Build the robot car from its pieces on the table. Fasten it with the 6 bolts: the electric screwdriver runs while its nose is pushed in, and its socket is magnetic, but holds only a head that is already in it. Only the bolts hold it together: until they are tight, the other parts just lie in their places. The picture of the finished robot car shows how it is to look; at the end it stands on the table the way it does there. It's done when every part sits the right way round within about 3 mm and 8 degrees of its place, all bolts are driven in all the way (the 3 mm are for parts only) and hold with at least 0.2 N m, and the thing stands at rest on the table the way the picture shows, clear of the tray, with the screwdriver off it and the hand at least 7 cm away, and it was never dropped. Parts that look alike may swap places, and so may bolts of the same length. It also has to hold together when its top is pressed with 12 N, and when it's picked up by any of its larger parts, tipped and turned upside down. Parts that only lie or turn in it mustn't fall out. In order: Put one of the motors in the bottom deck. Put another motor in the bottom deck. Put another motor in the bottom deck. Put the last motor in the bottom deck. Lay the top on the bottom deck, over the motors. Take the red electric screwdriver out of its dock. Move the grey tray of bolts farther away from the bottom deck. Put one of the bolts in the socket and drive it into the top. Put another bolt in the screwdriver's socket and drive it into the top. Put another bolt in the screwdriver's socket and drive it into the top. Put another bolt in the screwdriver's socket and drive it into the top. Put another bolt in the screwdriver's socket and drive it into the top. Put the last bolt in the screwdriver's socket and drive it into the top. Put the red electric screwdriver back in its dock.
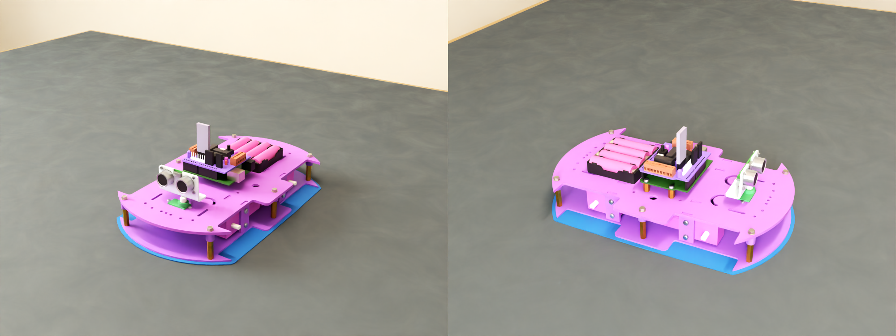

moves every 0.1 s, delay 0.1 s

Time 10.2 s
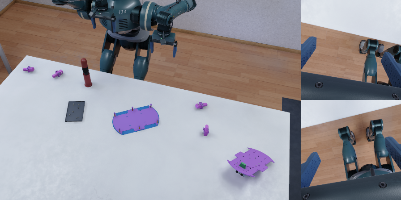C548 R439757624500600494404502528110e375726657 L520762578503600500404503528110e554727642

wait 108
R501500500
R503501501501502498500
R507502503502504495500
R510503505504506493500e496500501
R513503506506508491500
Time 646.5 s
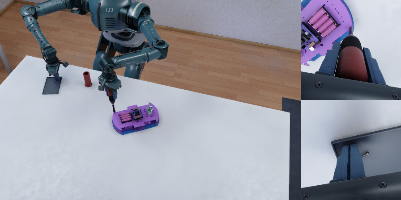C548 R356841607506600502504502400001e320761667 L452798534504600499416504554036e514754574

hold
L500501499
L501501500
hold
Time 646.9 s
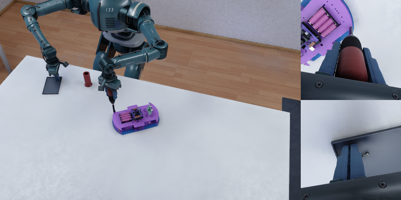C548 R356841607506600502504502400001e320761667 L452798534504600499416504554036e514754574

hold
L500500501
hold
L499500500
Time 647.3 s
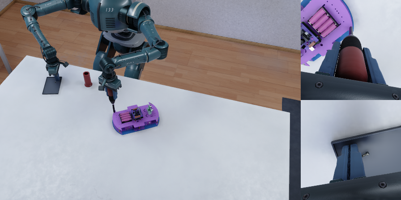C548 R356841607506600502504502400001e320761667 L452798534504600499416504554036e515754574

hold
hold
L500500500
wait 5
Le488552499
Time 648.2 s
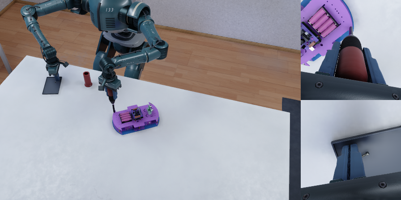C548 R356841607506600502504502400001e320761667 L452798534504600499416504554036e514754574

Re500501500
Le492534501
L501501500
L500505500
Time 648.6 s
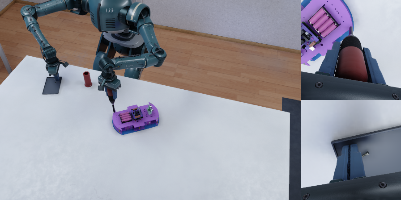C548 R356841607506600502504502400001e320760667 L452798534504600499416504554036e511766573

L500506500
L500507500
hold
L500505500
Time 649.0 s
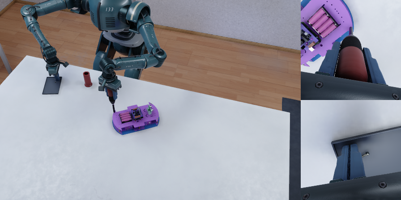C548 R356841607506600502504502400001e320760667 L452799534504600499416504554036e511767574

hold
hold
L500505500
hold
